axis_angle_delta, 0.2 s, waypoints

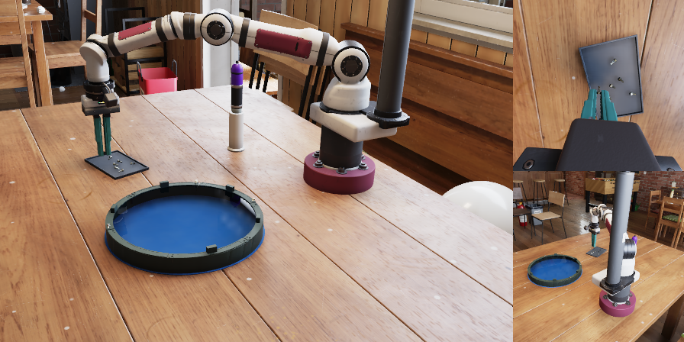R 490 -293 49, 0 -2 -100, -100 4 0, 6. Camera 787 1018 585, -44 -80 -41, -88 47 3

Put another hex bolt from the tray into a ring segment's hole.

position: 0.4 4.5 1.5; rotation: 1.00 -0.04 0.00 5.8; gripper: 0.0
